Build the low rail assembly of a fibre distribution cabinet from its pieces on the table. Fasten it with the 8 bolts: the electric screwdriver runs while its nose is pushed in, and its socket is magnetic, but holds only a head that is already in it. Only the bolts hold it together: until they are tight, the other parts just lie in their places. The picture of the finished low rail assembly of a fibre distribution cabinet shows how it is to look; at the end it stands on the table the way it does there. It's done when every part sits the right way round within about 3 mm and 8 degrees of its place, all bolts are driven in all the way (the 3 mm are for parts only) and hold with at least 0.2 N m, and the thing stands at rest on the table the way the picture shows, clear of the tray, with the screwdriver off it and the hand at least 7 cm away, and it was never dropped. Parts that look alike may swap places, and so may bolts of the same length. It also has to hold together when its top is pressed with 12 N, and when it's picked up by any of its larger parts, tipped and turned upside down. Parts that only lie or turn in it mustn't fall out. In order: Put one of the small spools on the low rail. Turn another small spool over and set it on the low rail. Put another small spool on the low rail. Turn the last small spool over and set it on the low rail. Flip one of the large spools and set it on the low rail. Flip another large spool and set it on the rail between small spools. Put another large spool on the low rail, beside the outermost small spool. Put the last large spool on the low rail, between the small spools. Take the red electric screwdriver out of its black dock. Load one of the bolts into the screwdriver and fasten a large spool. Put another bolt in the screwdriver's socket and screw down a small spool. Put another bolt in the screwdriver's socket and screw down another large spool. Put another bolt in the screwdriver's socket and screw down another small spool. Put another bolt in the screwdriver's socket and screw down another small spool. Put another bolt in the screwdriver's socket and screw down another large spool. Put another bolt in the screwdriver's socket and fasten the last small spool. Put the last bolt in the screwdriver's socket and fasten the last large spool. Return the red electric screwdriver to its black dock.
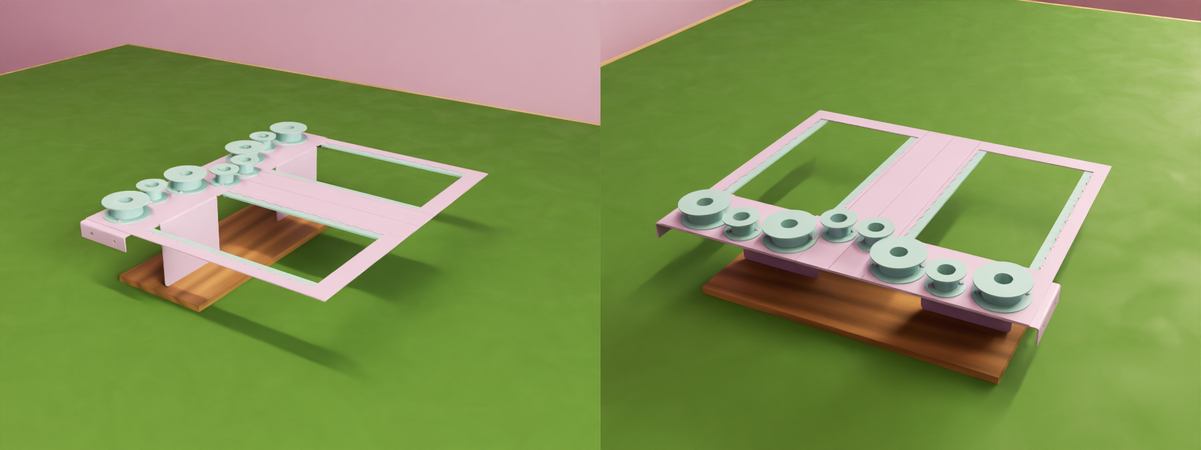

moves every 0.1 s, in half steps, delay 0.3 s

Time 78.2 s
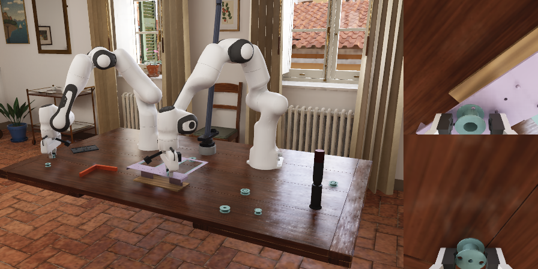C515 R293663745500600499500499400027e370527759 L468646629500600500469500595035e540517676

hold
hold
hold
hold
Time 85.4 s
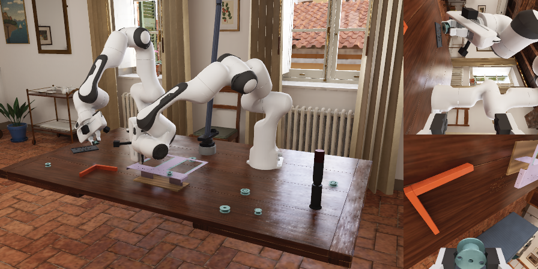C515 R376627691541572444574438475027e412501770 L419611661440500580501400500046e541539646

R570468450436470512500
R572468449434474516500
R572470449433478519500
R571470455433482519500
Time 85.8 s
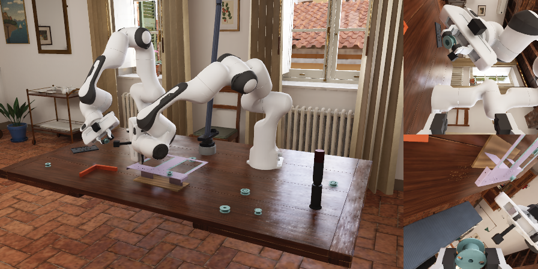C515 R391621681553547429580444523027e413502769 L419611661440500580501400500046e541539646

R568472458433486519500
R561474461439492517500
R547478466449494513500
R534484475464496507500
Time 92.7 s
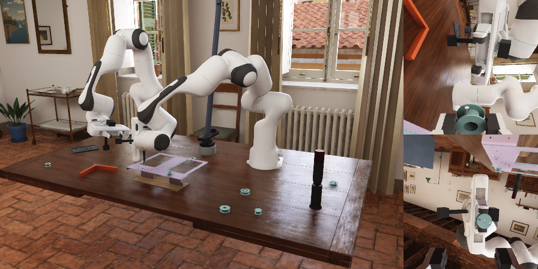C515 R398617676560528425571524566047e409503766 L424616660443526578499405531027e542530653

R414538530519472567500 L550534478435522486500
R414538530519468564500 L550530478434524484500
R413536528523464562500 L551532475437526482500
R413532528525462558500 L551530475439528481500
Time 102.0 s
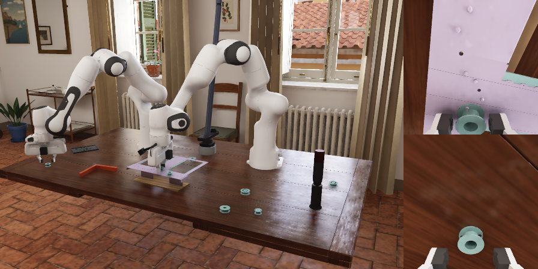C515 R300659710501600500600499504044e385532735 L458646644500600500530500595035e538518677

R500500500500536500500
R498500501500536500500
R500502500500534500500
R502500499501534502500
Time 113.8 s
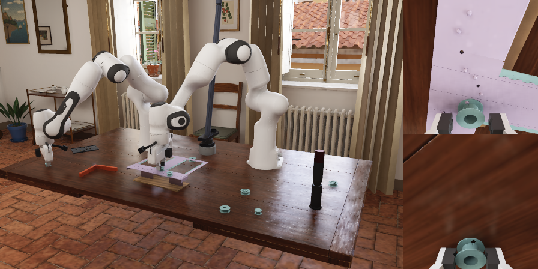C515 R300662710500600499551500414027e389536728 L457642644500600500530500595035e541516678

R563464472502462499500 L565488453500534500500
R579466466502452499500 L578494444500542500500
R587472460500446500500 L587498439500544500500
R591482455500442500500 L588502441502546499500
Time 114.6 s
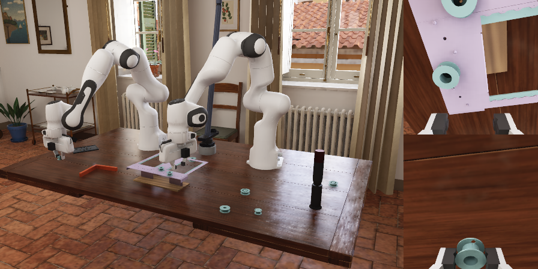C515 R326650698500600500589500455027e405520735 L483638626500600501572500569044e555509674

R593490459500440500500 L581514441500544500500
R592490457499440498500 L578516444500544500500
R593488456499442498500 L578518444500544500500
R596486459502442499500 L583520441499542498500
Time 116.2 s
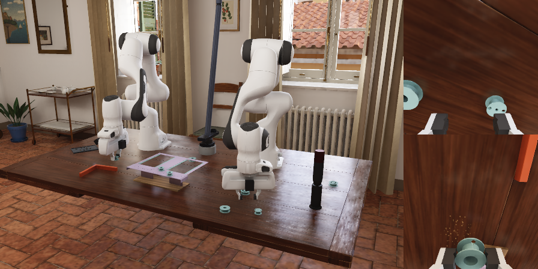C515 R407639662500600501524499597027e426510746 L551654575501600501600499497044e576519649

R575498464499454498500 L502512496
R554504476500466500500 L499508498
R532508486500480500500e514510488
R514510493499490498500
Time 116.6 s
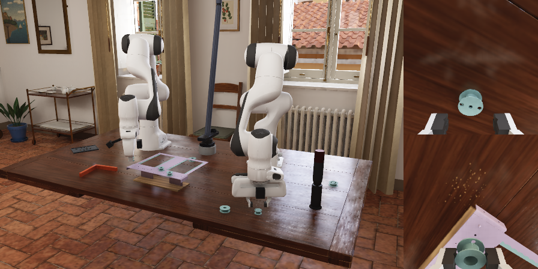C515 R427638653499600501481499598027e430512742 L557658571501600501600499498044e578522645

R505510497499496498500
R502508499
hold
hold
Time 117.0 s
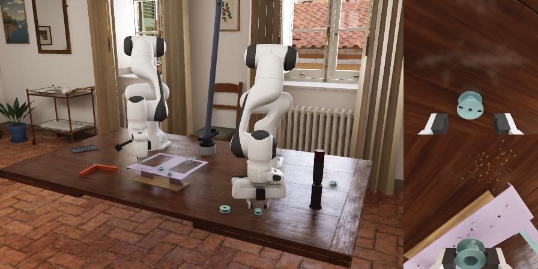C515 R432639651500600501467499595027e431513740 L557658570501600500600499498044e578522645

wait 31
R498502501 L500500500500498500500
R499504503 L500500500500494500500
R498510504 L500502500500488500500
R499516503500502500500 L500502500500480500500
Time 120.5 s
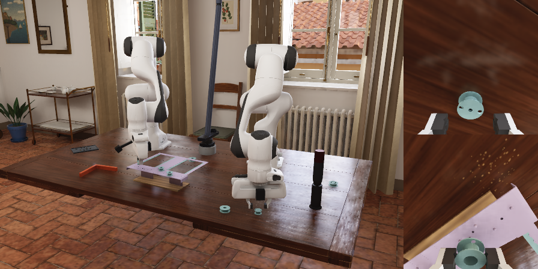C515 R433640651500600501467499595027e431514740 L557658570501600500600499498044e578522645

R499520503 L500500500500474500500
R501518502 L500498500500468500500
R500516500 L498500501500466500500
R500512500 L498500501500464500500
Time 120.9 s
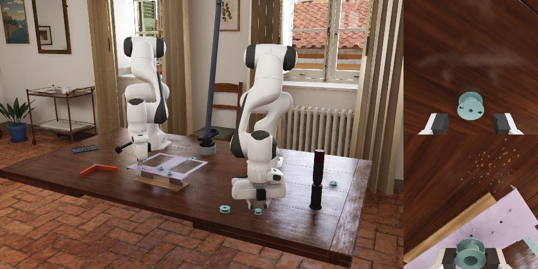C515 R433643651500600501468499595027e432515738 L557659570501600500600499509044e576522645

R500510500 L500500500500464500500
R500506500 L502500499500466500500
R500504500500500500514 L500500500500466500500
R500502500500500500508 L500500500500464500500
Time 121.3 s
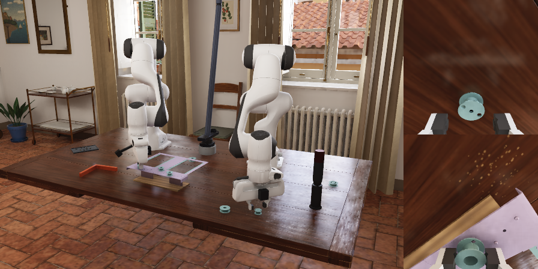C515 R433646651500600501468499595027e432516737 L557659571500600500592500538044e574522646

L500500500500464500500
L500500500500466500500
L498500501500466500500
L501500502500464500500
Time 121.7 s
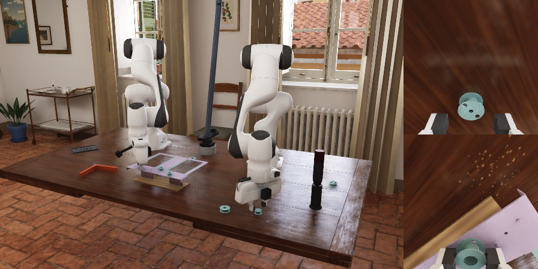C515 R433646651500600501468499595035e432516736 L557659570500600501581500559044e573522646

L498500501500464500500
L500500500500464500500
L500500500500468500500
L500500500500472500500
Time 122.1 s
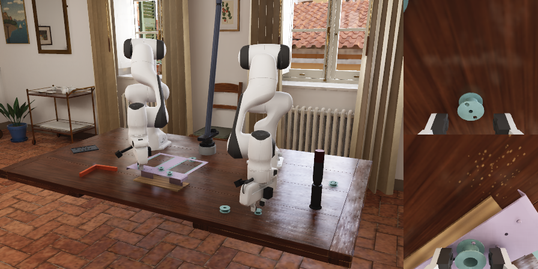C515 R433646651500600501468499595035e432516736 L557659571500600501562500578044e571522646

L500500500499476498500
L498500501501484497500
L500500500502492499500
hold
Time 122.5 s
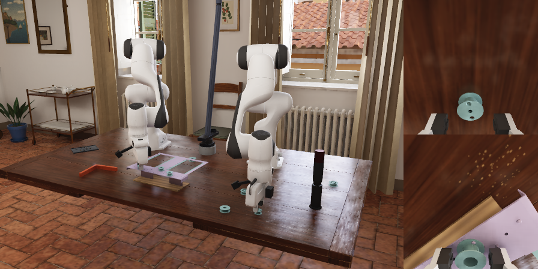C515 R433646651500600501468499595035e432516736 L557659571499600500542500591044e569522647

hold
hold
hold
hold
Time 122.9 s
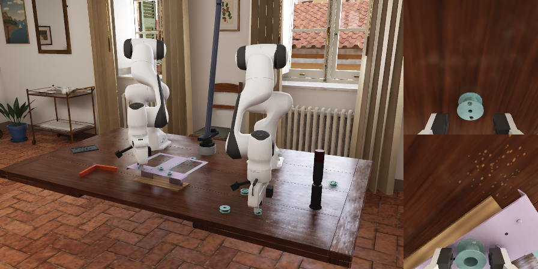C515 R433646651500600501468499595035e432516736 L557659571500600501537499593044e568522647

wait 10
L500500500500502500500
L500500500500508500500
L500502500500516500500
L500502500500524500500
L500502500500528500500
L500502500498530501500
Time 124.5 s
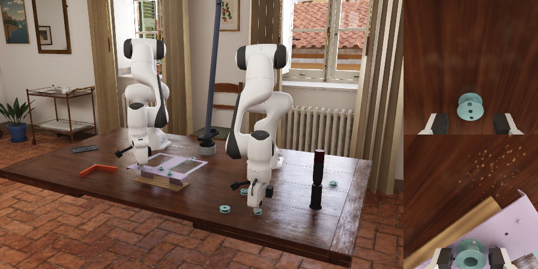C515 R433646651500600501468499595035e432516736 L557659571500600501541499591044e569522647

L500502500500532500500
L502502499500532500500
L499500498500532500500
L503502501500532500500
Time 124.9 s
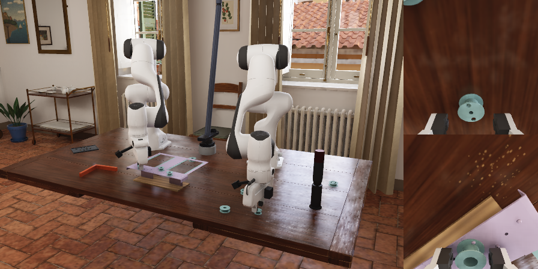C515 R433646651500600501468499595035e432516736 L557659571500600500559500581044e571522646

L500504500501528502500
L500508500501520502500
L502510499500512500500
L500514500
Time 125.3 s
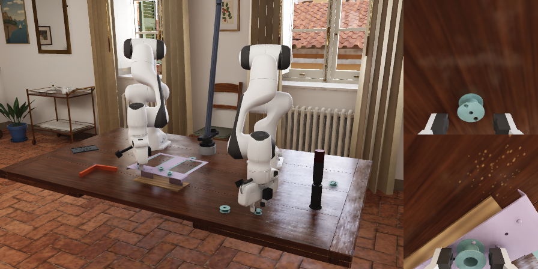C515 R433646651500600501468499595035e432516736 L557659571500600500577499564044e573523645

L500512500
L500510500500500500479
hold
hold
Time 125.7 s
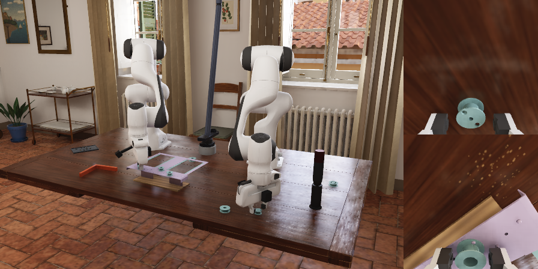C515 R433646651500600501468499595035e432516736 L557662571500600501582499558044e573524644

hold
hold
L500500500500500500495
hold
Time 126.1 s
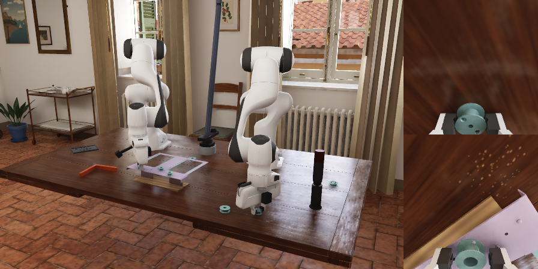C515 R433646651500600501468499595035e432516736 L557663570500600501582499557027e573525643

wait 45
R500498500
R500494500 L500498500
R501490502 L500496500
R501482502 L500492500
R502474499 L498488501501498502500
R508468494497504495500 L495480506502496503500
R520468491493508486511 L486470512506488508500
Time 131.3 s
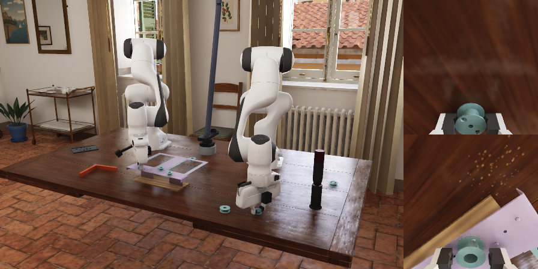C515 R433645651500600501468500595035e432515738 L557662570500600501582499557027e573524644

R533468488489514473500 L473462521510478515500
R546468483487520463500 L461458531516468520500
R559466477484526451500 L447456543522458526500
R567466471481528443500 L437456550529450529500
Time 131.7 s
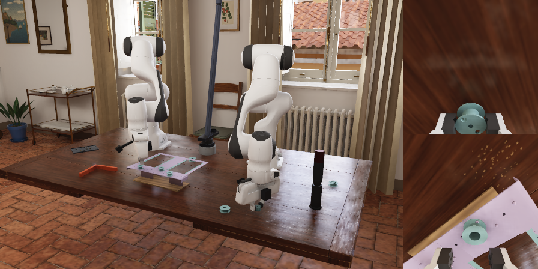C515 R437637650510599495474507596047e430512742 L554656573494600504576502565027e576520647

R567466471483528439500 L432456553535448530500
R570470474486526437500 L433456555540450531500
R571468473490524435500e484508487 L434456557542450530500
R574464469491522434500 L437456557545452527500
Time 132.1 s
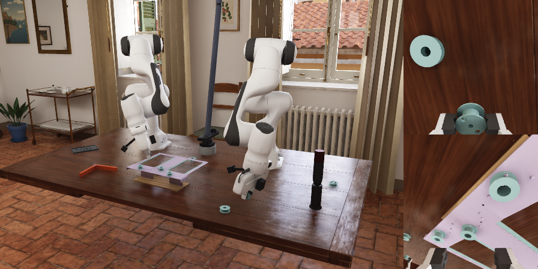C515 R449631645540590480496523597046e425511743 L544648582475596515553501585027e578515654

R576462466493520432500 L437458557548456525500
R574462467494516431500 L439458556555458523500
R575462468496512430500 L435458554556460522500
R570462472497510432500 L434456552558462521500
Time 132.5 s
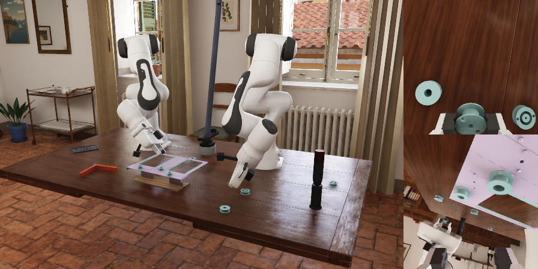C515 R464624639570561464526526593046e422514739 L530639594449581528520479596027e580511659

R558468478499506438500 L434458552561466519500
R541474482498504448500 L435456551563472518500
R527482489497502463500 L438456552564476517500
R518488495497500478500 L437456553566478516500
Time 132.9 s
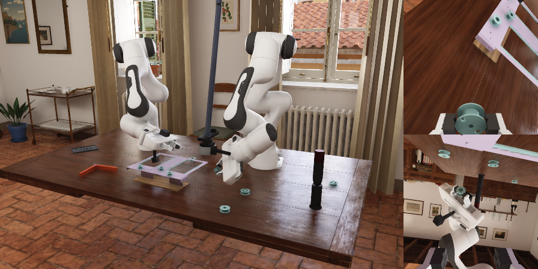C515 R480616632587521455544510589046e418520732 L516630606429558539499443582027e580510660

R508494497499500488500 L437456553569482516500
L440458550566486516500
L447462546559490513500
L458468538548494511500
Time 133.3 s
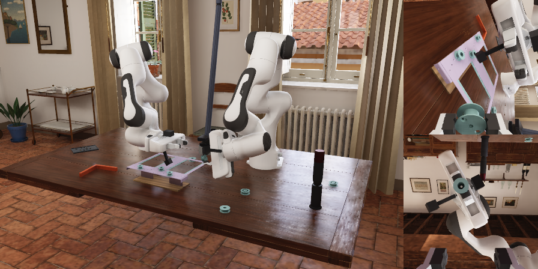C515 R485612630589500454546500589046e415523729 L501619618415525547495408540027e579511659

L470478527534498508500
L481486515522498504500
L490494507
hold
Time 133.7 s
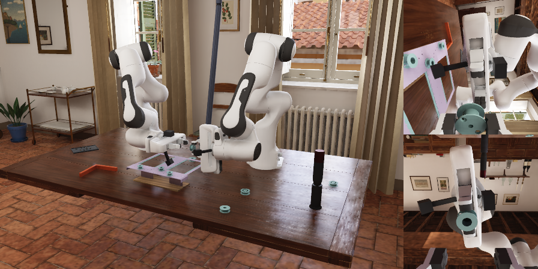C515 R485612630589500454546500589046e415523729 L492613626412504547500400507027e578513657

hold
hold
hold
hold
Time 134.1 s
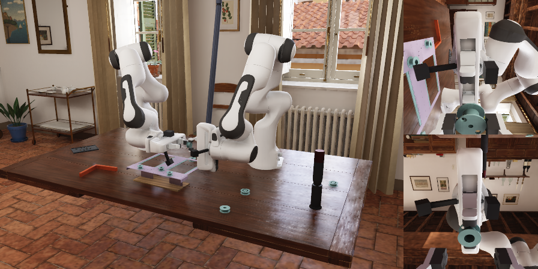C515 R485612630589500454546500589046e415523729 L490612627412500547501400500027e578513656

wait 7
R502498499
R503496498
R507496496
R512498492
R516500492
R518500490
R515498490
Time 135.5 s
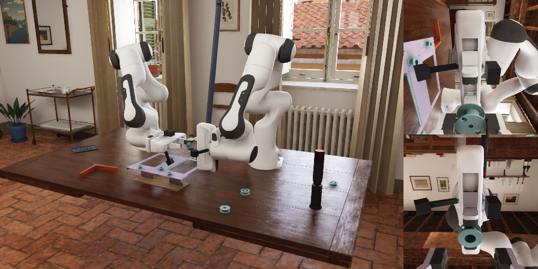C515 R486612629589500454546500589046e416524728 L490612627412500547501400500027e578513656

R516500492
R514500493
R511500495
R505498497500500500477
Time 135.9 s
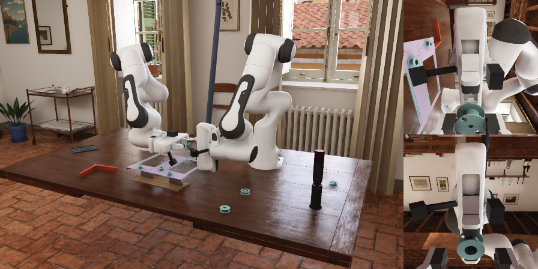C515 R490612627589500454546500589046e417525727 L490612627412500547501400500027e578513656

hold
R502500499
hold
hold
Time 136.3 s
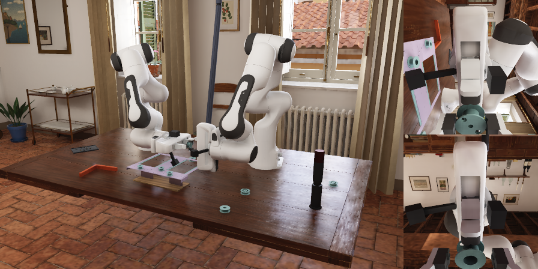C515 R491611626589500454546500589028e417526726 L491612627412500547501400500027e578513656

R500500500500500500495
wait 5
Re511496502
hold
hold
hold
hold
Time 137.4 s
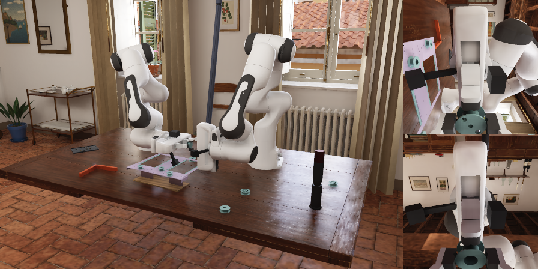C515 R492611626589500454546500589027e419525726 L491612627412500547501400500027e578513656

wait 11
L500500500500500500515
hold
hold
hold
hold
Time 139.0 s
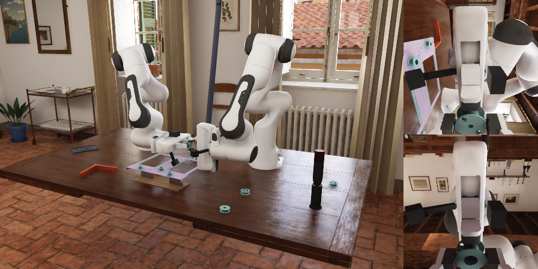C515 R492611626589500454546500589027e419525726 L491612627412500547501400500042e578513656

R498500501 L503500498
R497500502 L507500496
R493502504 L513500491
R491502504 L521500488
R486504507503500505500 L530504487496500498500
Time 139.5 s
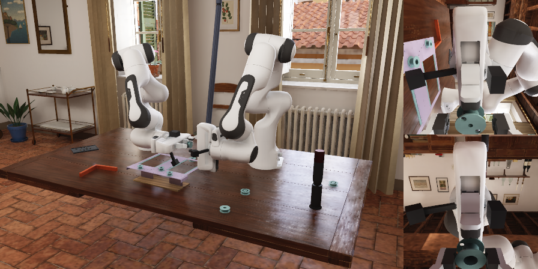C515 R491612627589500454546500589027e419525727 L491612627412500547501400500042e578513656

R481506511508500509500 L536510485488502493514
R474514515517502518500 L543520485475504488500
R466522518526502528500 L550530485464504483500
R459530521534502540500 L555542489453506477500
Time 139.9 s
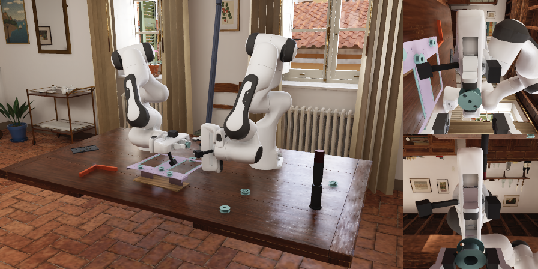C515 R488613629588506454547498588027e418523728 L498613624412505547498400507045e580512657

R451538524543504548500 L557550495444510470500
R446540527546506553500 L558554497439516467500
R447538529545508556500 L562556495440520466500
R447536529543512556500 L563554493445522465500
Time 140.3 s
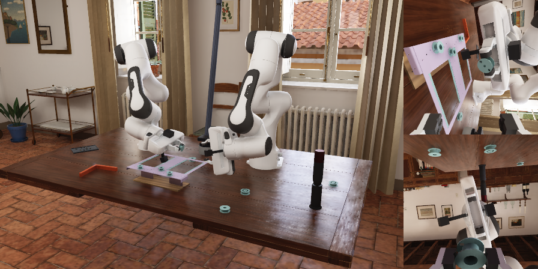C515 R478620634580543459550488586027e422517735 L510623622418537544483411542056e579508664

R449534528539512554500e545486520 L564548491448524465500
R449534528537514555500e557490520 L562546492449528464500
R450532526535514556500e560496517 L562550495451530460500
R450532526535516556500 L563554496453534459500
